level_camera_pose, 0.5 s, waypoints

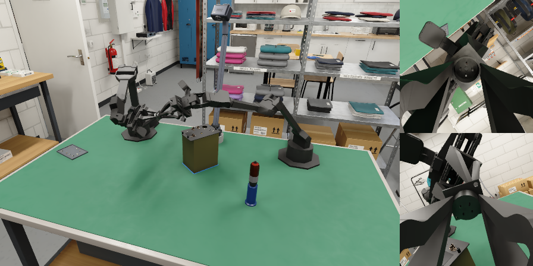R -185 436 1014, 93 -20 -30, -23 33 -92, 24. L -155 426 1007, -91 39 12, -36 -63 -69, 25. Camera 1507, 0 45 89, 100 0 0
R454609504593480470477533408024 L461607502409539512464437431025

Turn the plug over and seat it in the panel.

R454609504593480470477533408042 L461607502409539512464437431015
